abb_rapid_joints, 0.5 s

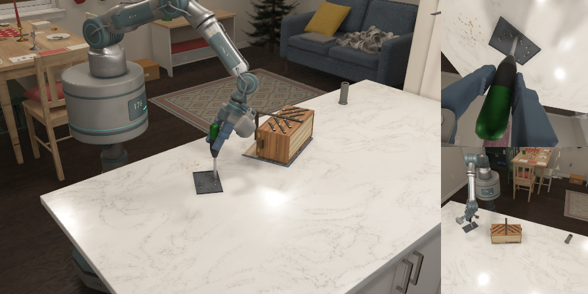R joints 11 63 75 -30 62 140, 598 -218 913, -34 -39 -86, 76 -65 0, 36. Torso joints 305. Base. Camera 1124 -1556 1674, -31 83 -47, 94 35 -1
MoveAbsJ [10.5,62.8,75.4,-30.2,62.1,139.5], vmax, fine, tool0;
g_MoveTo 35.7;
Set_torso [304.6];
Set_base [0.0,0.0,0.0];

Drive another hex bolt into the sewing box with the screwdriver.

MoveAbsJ [9.5,59.4,83.7,-37.5,53.5,134.8], vmax, fine, tool0;
g_MoveTo 0.0;
Set_base [0.1,0.0,0.0];
